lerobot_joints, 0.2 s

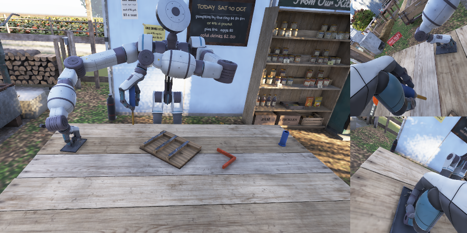R joints 87 68 -93 73 100 -99 -159, 511 -630 2, -6 -3 -100, -96 28 4, 0, tips 24 49 133, 28 68 135, 9 54 93. L joints 109 12 -82 103 66 -74 30, 619 -242 325, 6 14 -99, -50 86 9, 22, tips 21 -31 153, 33 -74 154, 8 -73 154. Torso joints 481. Base. Camera 1658 -118 750, -90 10 -43, 9 100 5
{"right_j1.pos": 86.6, "right_j2.pos": 67.7, "right_j3.pos": -92.8, "right_j4.pos": 73.1, "right_j5.pos": 100.1, "right_j6.pos": -99.1, "right_j7.pos": -159.1, "right_grip.pos": 0, "right_thumb_x.pos": 24.1, "right_thumb_y.pos": 49.1, "right_thumb_z.pos": 133.2, "right_index_x.pos": 27.6, "right_index_y.pos": 67.5, "right_index_z.pos": 135.3, "right_middle_x.pos": 8.6, "right_middle_y.pos": 54.1, "right_middle_z.pos": 92.5, "left_j1.pos": 108.9, "left_j2.pos": 11.7, "left_j3.pos": -82.0, "left_j4.pos": 102.6, "left_j5.pos": 66.1, "left_j6.pos": -73.8, "left_j7.pos": 29.8, "left_grip.pos": 18, "left_thumb_x.pos": 20.8, "left_thumb_y.pos": -31.1, "left_thumb_z.pos": 152.7, "left_index_x.pos": 33.4, "left_index_y.pos": -74.0, "left_index_z.pos": 154.0, "left_middle_x.pos": 8.0, "left_middle_y.pos": -72.9, "left_middle_z.pos": 154.4, "t1.pos": 480.9, "forward.pos": 0.0, "left.pos": 0.0, "turn_left.pos": 0.0}

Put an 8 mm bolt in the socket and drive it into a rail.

{"right_j1.pos": 86.4, "right_j2.pos": 67.9, "right_j3.pos": -92.6, "right_j4.pos": 72.0, "right_j5.pos": 99.8, "right_j6.pos": -99.2, "right_j7.pos": -160.4, "right_grip.pos": 0, "right_thumb_x.pos": 24.1, "right_thumb_y.pos": 49.0, "right_thumb_z.pos": 133.3, "right_index_x.pos": 27.4, "right_index_y.pos": 67.5, "right_index_z.pos": 135.3, "right_middle_x.pos": 8.6, "right_middle_y.pos": 54.1, "right_middle_z.pos": 91.9, "left_j1.pos": 109.0, "left_j2.pos": 11.6, "left_j3.pos": -82.0, "left_j4.pos": 102.6, "left_j5.pos": 66.2, "left_j6.pos": -73.9, "left_j7.pos": 29.8, "left_grip.pos": 6, "left_thumb_x.pos": 21.6, "left_thumb_y.pos": -56.2, "left_thumb_z.pos": 145.7, "left_index_x.pos": 31.7, "left_index_y.pos": -61.5, "left_index_z.pos": 149.0, "left_middle_x.pos": 8.1, "left_middle_y.pos": -59.1, "left_middle_z.pos": 148.1, "t1.pos": 480.9, "forward.pos": -0.1, "left.pos": 0.0, "turn_left.pos": 0.0}
